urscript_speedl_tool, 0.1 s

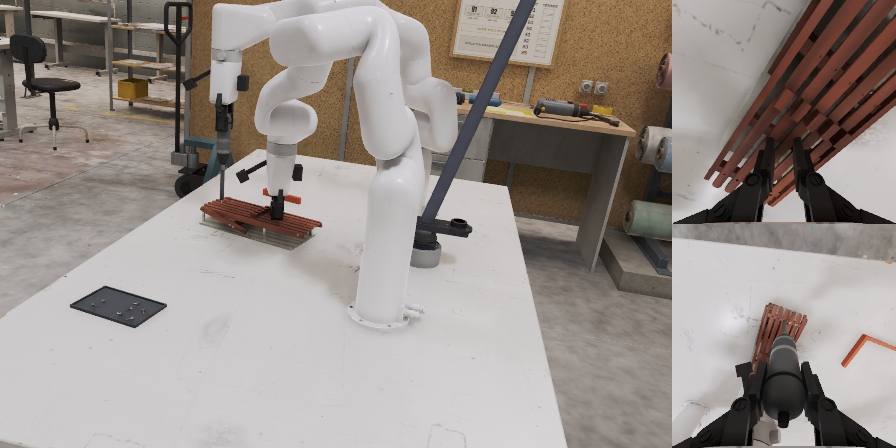R -254 323 1557, 1 100 -1, 11 1 99, 35. L -99 520 1482, -1 100 0, -18 0 98, 20. Camera 593, 4 35 94, 99 -10 0

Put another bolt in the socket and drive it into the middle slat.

speedl(in_tool([-0.001, 0.002, 0.008, 0.00, 0.00, 0.00]), a=5) # right
rq_move(198) # right
speedl(in_tool([0.000, 0.000, 0.000, 0.00, 0.00, 0.00]), a=5) # left
rq_move(198) # left
